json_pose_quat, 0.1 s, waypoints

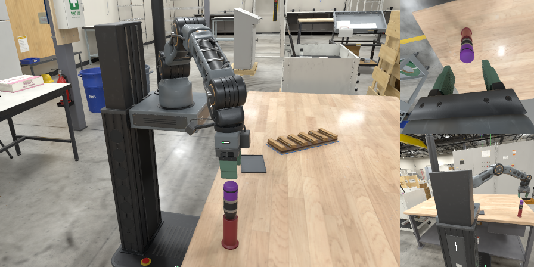R 381 -520 239, 6 1 -100, -2 100 1, 58. Base. Camera 495 -1205 616, -25 89 -38, 97 26 -3
{"arm": {"position": [0.381, -0.520, 0.239], "rotation": [0.030, -0.011, 0.999, 0.003], "gripper": 0.058}, "base": [0.000, 0.000, 0.000]}

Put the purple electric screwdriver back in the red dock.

{"done": true}
